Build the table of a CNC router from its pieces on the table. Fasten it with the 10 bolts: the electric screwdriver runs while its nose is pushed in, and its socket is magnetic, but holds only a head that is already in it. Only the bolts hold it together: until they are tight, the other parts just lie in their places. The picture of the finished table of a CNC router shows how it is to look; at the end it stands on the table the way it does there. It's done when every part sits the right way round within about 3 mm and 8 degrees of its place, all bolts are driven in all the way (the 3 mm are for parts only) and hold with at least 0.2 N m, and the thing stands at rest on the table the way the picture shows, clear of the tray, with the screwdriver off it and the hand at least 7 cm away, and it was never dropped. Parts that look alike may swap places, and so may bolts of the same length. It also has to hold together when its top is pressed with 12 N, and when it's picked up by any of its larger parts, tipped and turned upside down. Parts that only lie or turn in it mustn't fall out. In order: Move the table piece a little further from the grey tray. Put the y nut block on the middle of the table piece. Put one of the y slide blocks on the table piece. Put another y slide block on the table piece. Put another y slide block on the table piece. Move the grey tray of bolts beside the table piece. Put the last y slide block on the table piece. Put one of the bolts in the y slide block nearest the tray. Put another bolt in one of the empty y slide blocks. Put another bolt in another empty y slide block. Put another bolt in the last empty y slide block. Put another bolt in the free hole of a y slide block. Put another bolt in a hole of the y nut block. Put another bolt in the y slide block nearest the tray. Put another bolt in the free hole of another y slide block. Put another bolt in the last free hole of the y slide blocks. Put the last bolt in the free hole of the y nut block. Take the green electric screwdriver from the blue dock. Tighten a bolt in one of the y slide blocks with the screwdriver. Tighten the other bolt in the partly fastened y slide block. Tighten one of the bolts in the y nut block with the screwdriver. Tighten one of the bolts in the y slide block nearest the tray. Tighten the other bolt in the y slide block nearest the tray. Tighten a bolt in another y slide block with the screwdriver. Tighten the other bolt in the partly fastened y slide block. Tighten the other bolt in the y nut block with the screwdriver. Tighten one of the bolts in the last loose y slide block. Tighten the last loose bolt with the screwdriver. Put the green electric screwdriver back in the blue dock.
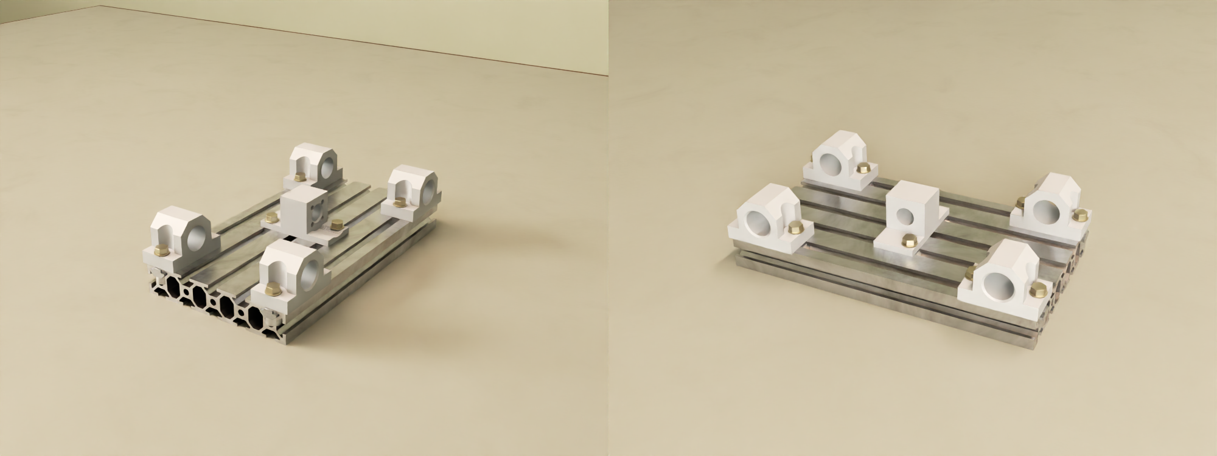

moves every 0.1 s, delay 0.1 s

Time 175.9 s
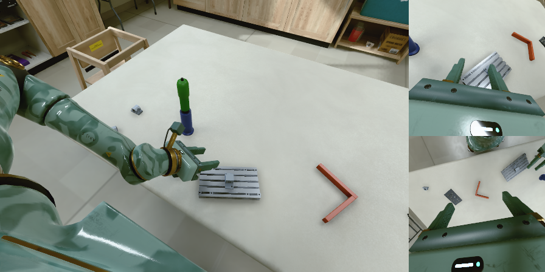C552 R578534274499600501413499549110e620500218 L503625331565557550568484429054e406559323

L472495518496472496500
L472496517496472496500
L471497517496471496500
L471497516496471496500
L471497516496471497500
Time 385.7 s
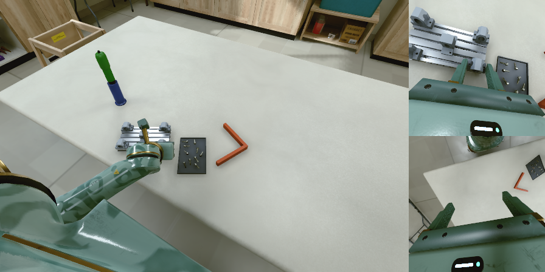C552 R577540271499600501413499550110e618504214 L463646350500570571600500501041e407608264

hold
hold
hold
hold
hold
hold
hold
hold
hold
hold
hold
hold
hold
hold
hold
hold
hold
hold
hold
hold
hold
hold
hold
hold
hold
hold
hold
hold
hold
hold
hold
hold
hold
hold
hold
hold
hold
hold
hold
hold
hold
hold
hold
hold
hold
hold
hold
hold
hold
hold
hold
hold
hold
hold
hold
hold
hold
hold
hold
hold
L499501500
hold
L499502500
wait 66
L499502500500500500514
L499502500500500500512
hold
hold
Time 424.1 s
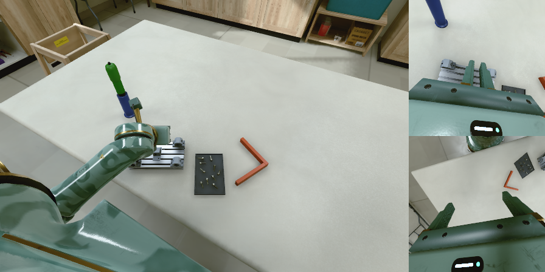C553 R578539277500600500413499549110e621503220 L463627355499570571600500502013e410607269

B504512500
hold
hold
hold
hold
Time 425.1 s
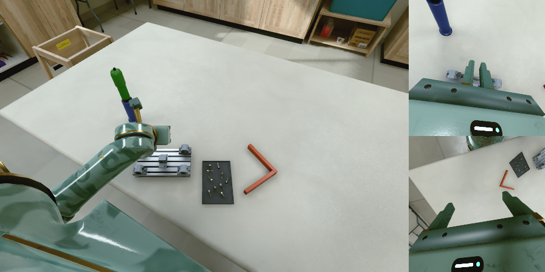C552 R578536275499600501412499548110e621500219 L462624352498570571600500503013e409604266

hold
hold
hold
hold
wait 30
L502498499502500497500
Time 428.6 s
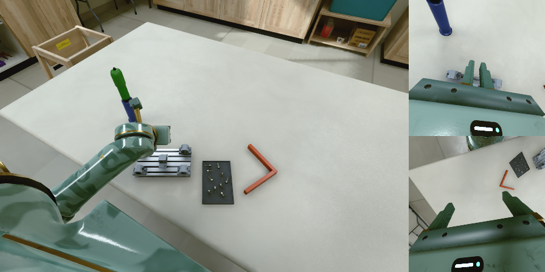C552 R578536275499600501412499548110e621500219 L462624352498570571600500503013e409604266

L505497499505499492500
L509495499509498486500
L513492498512497480500
L515490497514499477500
L517490498515502475500
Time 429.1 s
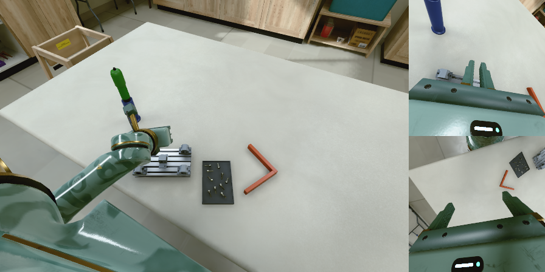C552 R578536275499600501412499548110e621500219 L466622351509560580598480505013e407603261

L519490497514505474500
L520489494514508474500
L520490492513511475500
L520490492512514476500
L520490493510517477500
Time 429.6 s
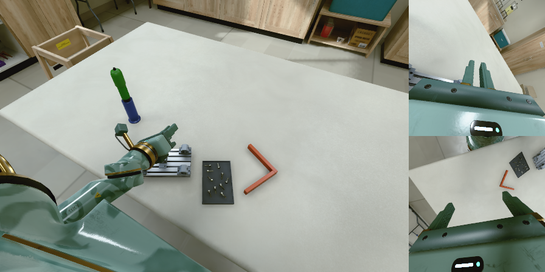C552 R578536275499600501412499548110e621500219 L477616349542523588574435482013e406601245

L521491492509520479500
L521492491507523481500
L520494490505526484500
L520496489503528488500e483494539
L520498488501529491500
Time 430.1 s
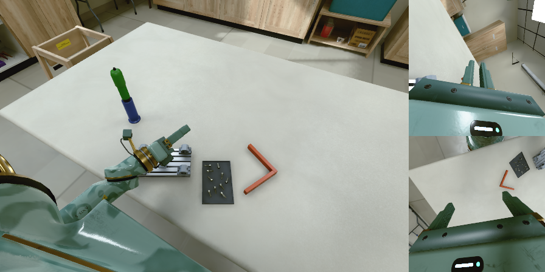C552 R578536275499600501412499548110e621500219 L488612344576491564533420450013e405602253

L519500488499530495500
L519502488498530499500
L518504488497530503500
L516505488495529507500
L514506489494528511500
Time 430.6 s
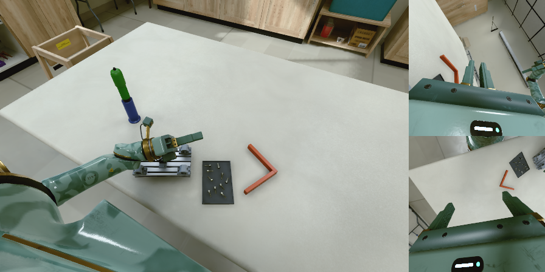C552 R578536275500600501412499548110e621500219 L498612338597487520501417444013e400596276

L513508490494526514500
L511510491493524517500
L509510491493523520500
L507510492493520522500
L506510493493517525500
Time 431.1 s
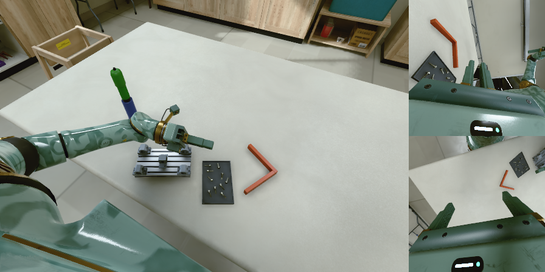C552 R578536275500600501412499548110e621500219 L506617332596512473499410457013e403585302

L506510494494514526500
L507511495494513527500
L507512495495510528500
L506511495496508529500
L506510494496505529500
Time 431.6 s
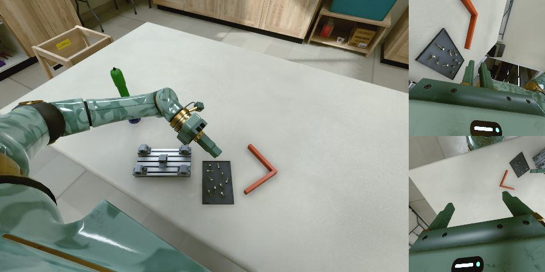C552 R578536275500600501412499548110e621500219 L511624328567550445537413467013e418575320

L506510495496503530500
L505510496497501530500
L504508497499499530500
L503507497500497530500
L502507497500496529500
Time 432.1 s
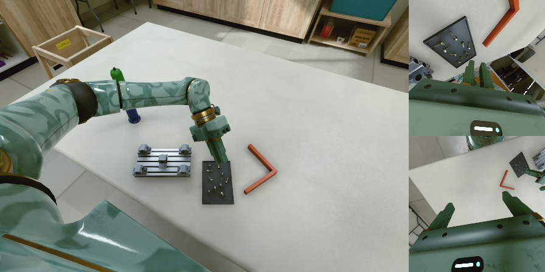C552 R578536275500600501412499548110e621500219 L514630326534571439574440471013e432571328

L501507498500494529500
L501506499502492529500
L501507499502492526500
L501509499502494522500
L501512499502496514500
